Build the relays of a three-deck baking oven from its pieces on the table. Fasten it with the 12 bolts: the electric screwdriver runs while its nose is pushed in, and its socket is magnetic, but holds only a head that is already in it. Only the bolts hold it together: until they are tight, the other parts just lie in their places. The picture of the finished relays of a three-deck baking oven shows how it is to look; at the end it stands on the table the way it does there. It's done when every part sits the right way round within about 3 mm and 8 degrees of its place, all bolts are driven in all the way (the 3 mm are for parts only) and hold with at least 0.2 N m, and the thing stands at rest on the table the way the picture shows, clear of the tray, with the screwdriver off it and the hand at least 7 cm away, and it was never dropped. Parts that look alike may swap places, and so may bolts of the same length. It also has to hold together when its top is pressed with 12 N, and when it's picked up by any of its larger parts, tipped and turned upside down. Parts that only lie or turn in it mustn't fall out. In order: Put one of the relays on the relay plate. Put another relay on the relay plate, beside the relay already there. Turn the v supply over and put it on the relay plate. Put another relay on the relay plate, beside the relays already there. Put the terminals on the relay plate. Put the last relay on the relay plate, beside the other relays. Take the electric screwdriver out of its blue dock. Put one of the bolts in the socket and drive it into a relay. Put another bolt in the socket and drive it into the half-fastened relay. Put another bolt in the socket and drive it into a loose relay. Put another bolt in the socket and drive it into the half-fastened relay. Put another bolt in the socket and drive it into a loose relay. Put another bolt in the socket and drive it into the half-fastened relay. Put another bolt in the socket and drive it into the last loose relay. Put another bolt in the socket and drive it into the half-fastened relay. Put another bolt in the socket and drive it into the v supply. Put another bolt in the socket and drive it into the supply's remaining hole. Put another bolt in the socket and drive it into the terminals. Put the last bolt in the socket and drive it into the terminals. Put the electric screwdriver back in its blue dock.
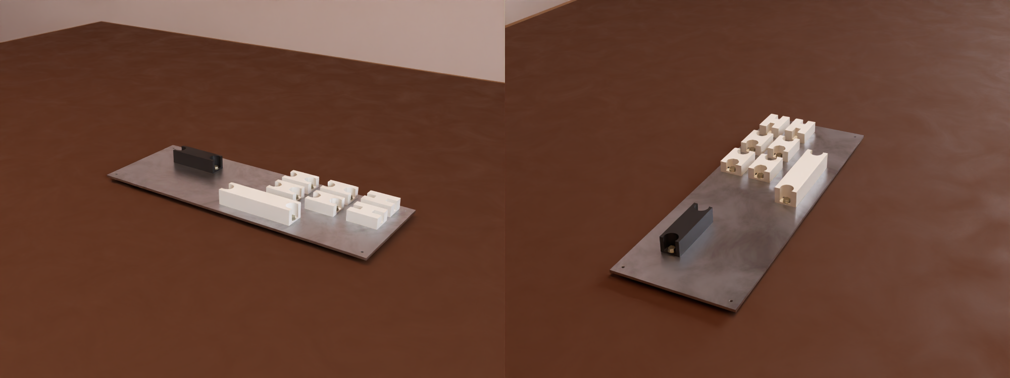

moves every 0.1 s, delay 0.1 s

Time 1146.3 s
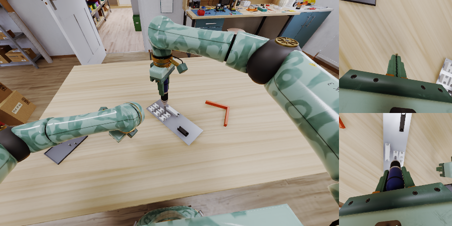C551 R490586351501600500456500410033e552533314 L451617319464587533568501573002e403572281

R499498499501500500500 L556498513510545504500
L556498513510545502500e510510499
R500498500 L554497513510544501500
L548497514510541500500
R500498500 L539497517509535498500
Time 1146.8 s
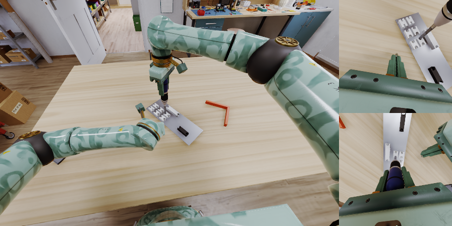C551 R490586351501600500456501410033e552533314 L480616326499577564600501501002e409574283

L528499521506526497500
L520502524503518497500
L517505523502510498500
L516506520501504498500
L515506514
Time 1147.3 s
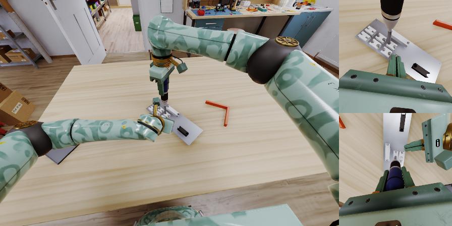C551 R490586351501600500456500410033e552533314 L494618337524571566594501465002e411570286

L513505508
L508503503
L504501500
hold
L500500500500500500500
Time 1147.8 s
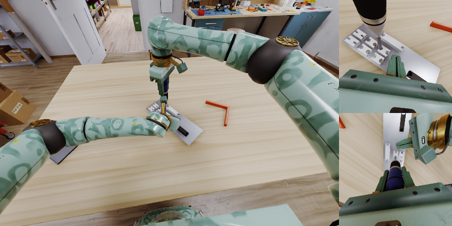C551 R490586351501600500456500410033e552533314 L499620340525571566594500465002e415571287

hold
hold
L500499499
hold
hold
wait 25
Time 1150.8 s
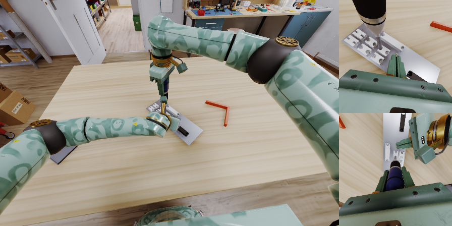C551 R490586351501600500456500410033e552533314 L499620341525571566594500465002e415571287

hold
hold
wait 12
L499501500
L499502500
L500505500
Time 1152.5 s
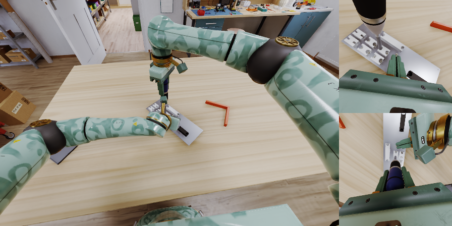C551 R490586351501600500456500410033e552533314 L499620341525571566594500465002e415571287

R500499500 L501506501
R500501499 L501507501
R500502499 L501507500
R500504499 L500505499
R501505500 L499504500
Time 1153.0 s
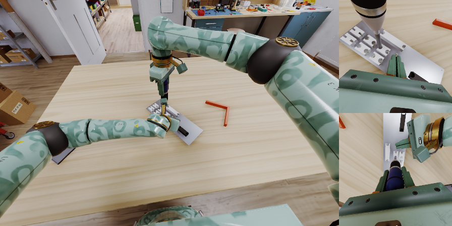C551 R490586351501600501456501410033e552533314 L499623341525571566594500465002e416572287

R501506500 L499503500
R501506499 L500502500
L500503499
R500505500
L499503499
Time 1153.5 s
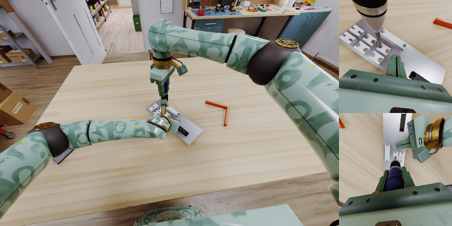C551 R490587351501600501456501410033e553534314 L499624342525570567594500465002e416573287

R500505500
hold
R501505501
hold
R501506500
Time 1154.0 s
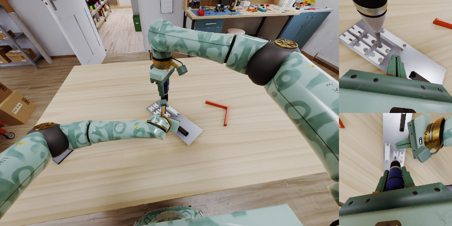C551 R490588351500600501456501410033e553534314 L499624342526570567593500465002e416573287

hold
hold
hold
hold
hold
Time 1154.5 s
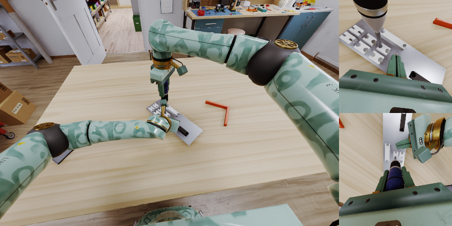C551 R490588351500600501456501410033e553534314 L499624341526570567593500465002e416573287

hold
hold
R500505500
hold
R500506500
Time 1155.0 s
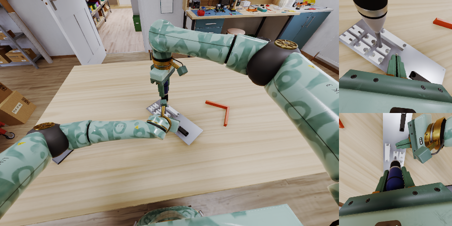C551 R490588351501600501456501410033e553534314 L499624341525570567594500465002e416573287

hold
hold
R500505501
hold
hold
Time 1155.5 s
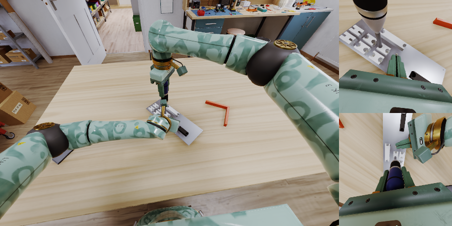C551 R490588351501600501456501410033e552534314 L499624341525570567594500465002e416573287

R500505500
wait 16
R500504500
hold
R500501500
R500498500
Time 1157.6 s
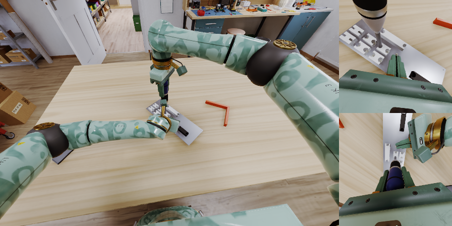C551 R490588351501600501456501410033e552534314 L499624341525570567593500465002e416573287

R500494500
R500491500
R500485500
R499483500
R500488501
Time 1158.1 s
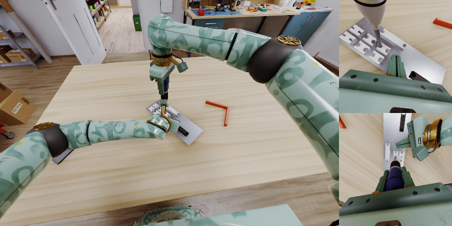C551 R490583351501600501456501410033e552531314 L499624341526570567593500464002e416573286

R500492500 L500502499
R501494499 L499499499
R500494499 L498495498501500500500
R499489499 L495488497505500498500
R498482497 L491483494509500496500
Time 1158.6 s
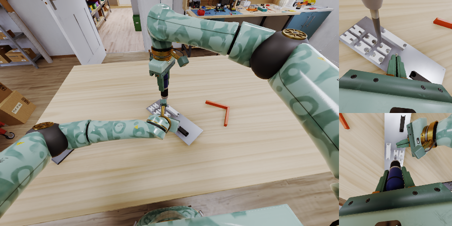C551 R490580351501600501456501410033e552528314 L498623341526569567593500464002e414573286

R497474493 L484481491515500494500
R495469490 L478481489521500492500
R491471484 L473483486525500490500
R487477478 L471485484525500490500
R484487475 L476489486521500492500
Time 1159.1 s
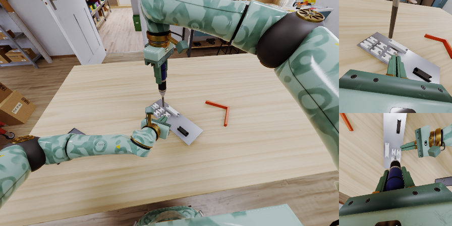C551 R487567346500600501456501410033e551519312 L487614335533540586594499465002e398579272

R484494475 L483493490515500494500
R487500478 L490497494508500497500
R491503484 L495499497504500499500
R496503491
R498502496
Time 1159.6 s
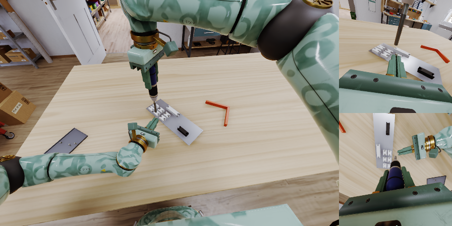C551 R480565335501600501456501410033e549517312 L481611332535520592594500465002e393582266

hold
hold
hold
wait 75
R501499498
R502500495500501500500
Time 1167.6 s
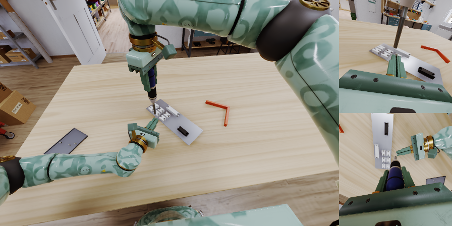C551 R480566334500600501456501410033e549518312 L481611332535520592594500465002e393582266

R503501492
R503502492
R501503494500501500500
R500503496 L500499500
R500501499 L500498500
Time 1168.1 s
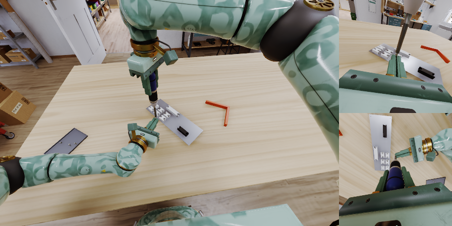C551 R481568332500600501455501411033e550518312 L481611332535520592594500465002e393582266

R500500500
R500500500 L500499499
R500500499500501500500
R500500500500504500500
R500500500500508500500
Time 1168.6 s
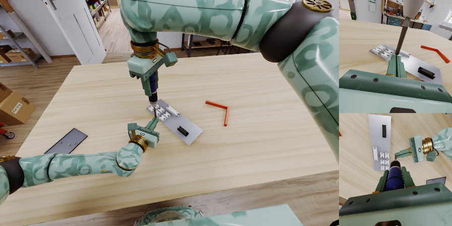C551 R481569332500600500452500412033e550518312 L480611332535521592594500465002e393582266

R500500499500513500500
R501500499501516500500
R501500499500518500500
R500500499500518500500
R500499499500517500500
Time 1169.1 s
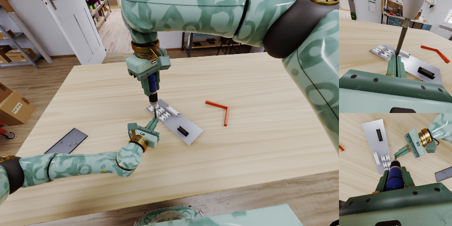C551 R481569332500600500429500430033e550515311 L481611332535520592594500465002e393582266

R500499499500514500500
R500499499500511500500
R500499499500507500500
R500498499
hold
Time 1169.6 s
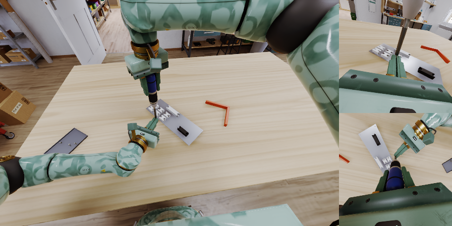C551 R481569332500600500418500443033e550513311 L481611332535520592594500465001e393582266

R500498499
hold
hold
hold
R500498499
hold
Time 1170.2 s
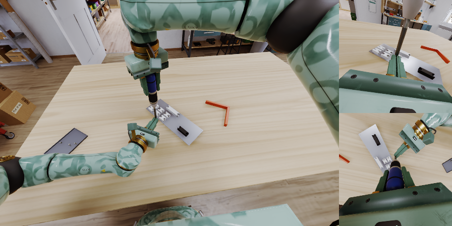C551 R481569332500600500418500443033e550513311 L481611332535520592594500465001e393582266

hold
hold
L500500499500500500515
L500500499500500500512
hold
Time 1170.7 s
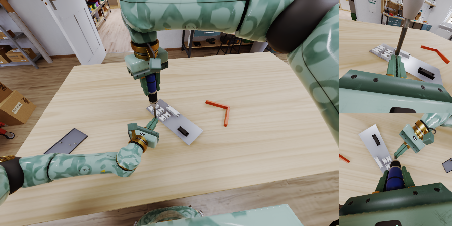C551 R481569332500600500418500443033e550513311 L480611332535520592594500465016e393582266

hold
hold
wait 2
R500497499
R500495500
R502492504
